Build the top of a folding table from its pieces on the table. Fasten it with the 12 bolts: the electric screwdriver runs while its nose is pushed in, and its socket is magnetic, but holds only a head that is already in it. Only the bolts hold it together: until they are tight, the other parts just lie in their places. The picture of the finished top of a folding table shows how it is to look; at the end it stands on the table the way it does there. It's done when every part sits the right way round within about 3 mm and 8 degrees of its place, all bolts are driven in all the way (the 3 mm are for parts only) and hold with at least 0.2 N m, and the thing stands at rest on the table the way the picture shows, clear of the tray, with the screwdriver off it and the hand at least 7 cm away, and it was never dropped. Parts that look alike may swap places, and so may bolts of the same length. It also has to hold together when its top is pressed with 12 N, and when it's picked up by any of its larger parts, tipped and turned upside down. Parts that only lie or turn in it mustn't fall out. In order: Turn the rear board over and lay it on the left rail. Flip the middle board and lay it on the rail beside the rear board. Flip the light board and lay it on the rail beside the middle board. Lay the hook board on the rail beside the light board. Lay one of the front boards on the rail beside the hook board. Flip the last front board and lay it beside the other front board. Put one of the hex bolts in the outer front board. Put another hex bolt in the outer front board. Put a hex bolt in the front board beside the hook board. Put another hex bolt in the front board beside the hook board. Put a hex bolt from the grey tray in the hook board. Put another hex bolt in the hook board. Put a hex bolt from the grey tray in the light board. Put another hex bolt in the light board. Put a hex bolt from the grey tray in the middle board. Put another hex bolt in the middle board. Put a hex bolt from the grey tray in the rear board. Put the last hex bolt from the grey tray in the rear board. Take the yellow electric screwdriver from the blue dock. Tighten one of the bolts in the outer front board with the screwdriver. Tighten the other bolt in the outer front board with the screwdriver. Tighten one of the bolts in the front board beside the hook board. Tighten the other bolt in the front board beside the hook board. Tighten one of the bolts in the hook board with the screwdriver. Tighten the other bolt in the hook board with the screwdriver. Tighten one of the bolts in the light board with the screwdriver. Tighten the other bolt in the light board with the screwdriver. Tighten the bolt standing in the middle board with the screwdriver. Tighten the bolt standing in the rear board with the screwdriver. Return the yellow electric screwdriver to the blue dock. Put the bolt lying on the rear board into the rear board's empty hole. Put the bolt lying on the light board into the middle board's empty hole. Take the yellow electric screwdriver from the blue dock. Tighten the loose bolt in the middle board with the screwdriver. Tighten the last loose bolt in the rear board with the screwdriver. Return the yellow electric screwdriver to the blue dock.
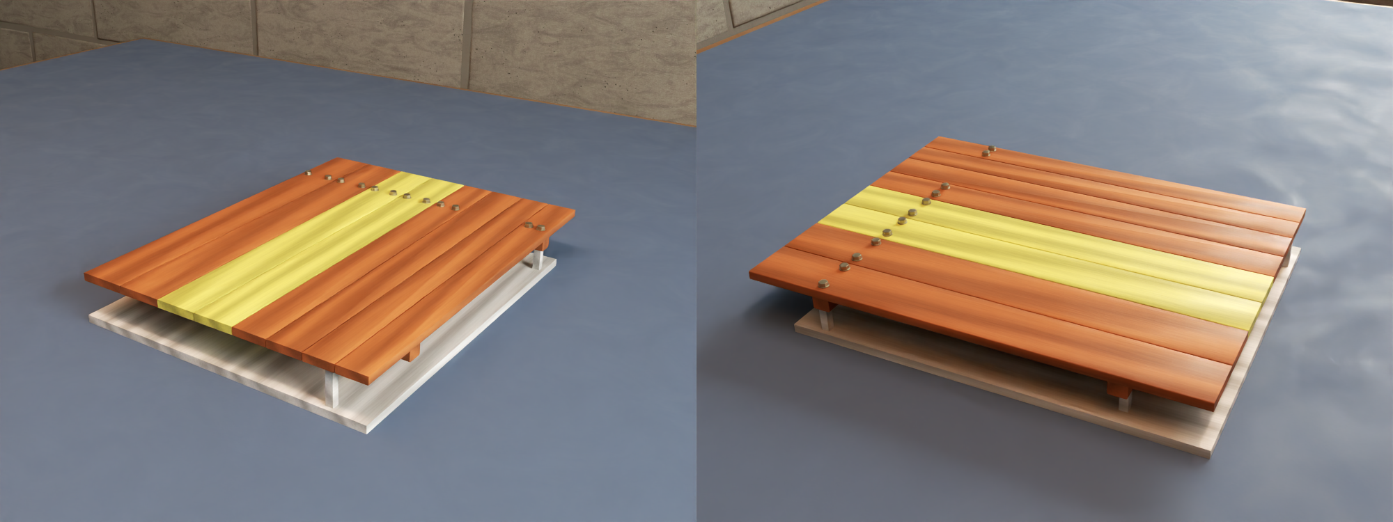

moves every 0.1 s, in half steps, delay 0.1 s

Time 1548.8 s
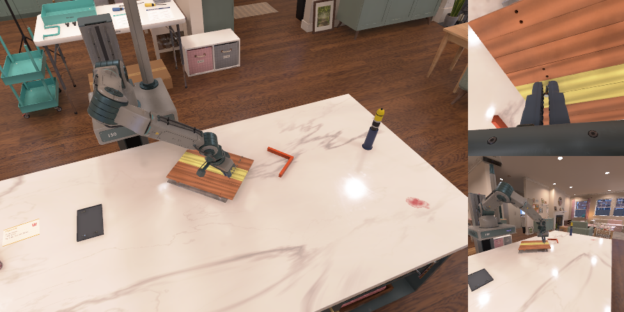C545 R489746469528593522421509561006e402641445

hold
R500500500
hold
hold
hold
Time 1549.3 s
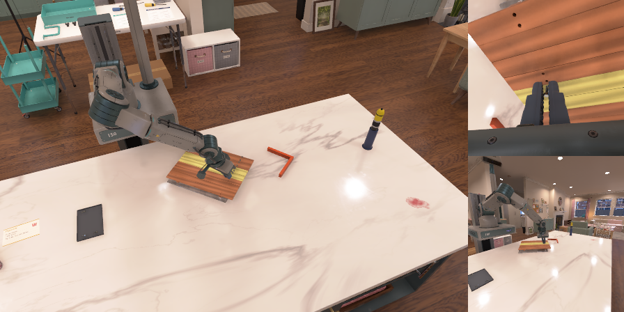C545 R489748469528593522421510561006e402642445

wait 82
R500504500
R502510500502500502500e510502502
R502512500
hold
hold
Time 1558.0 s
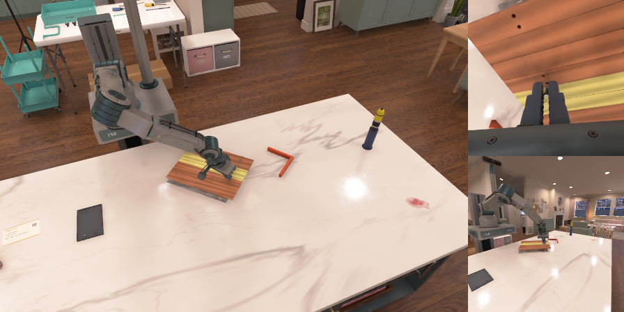C545 R490749469528593523421508561006e403643445

hold
hold
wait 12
R500504500e506496503
R500510500
